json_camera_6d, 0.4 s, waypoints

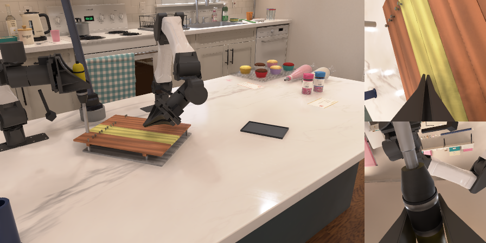R -284 -107 913, 95 -15 27, -30 -35 89, 32. L -117 7 1010, -71 70 -4, 59 63 50, 2. Camera 1209, -3 -93 -37
{"right": {"position": [-0.284, -0.107, 0.913], "rotation": [0.040, 0.925, 0.378, -0.302, -0.349, 0.887], "gripper": 0.032}, "left": {"position": [-0.117, 0.007, 1.010], "rotation": [-0.380, -0.335, 0.862, 0.590, 0.630, 0.504], "gripper": 0.002}}

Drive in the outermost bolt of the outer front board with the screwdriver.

{"right": {"position": [-0.285, -0.102, 0.917], "rotation": [0.042, 0.926, 0.376, -0.305, -0.346, 0.887], "gripper": 0.022}, "left": {"position": [-0.117, 0.007, 1.009], "rotation": [-0.379, -0.334, 0.863, 0.591, 0.630, 0.503], "gripper": 0.002}}
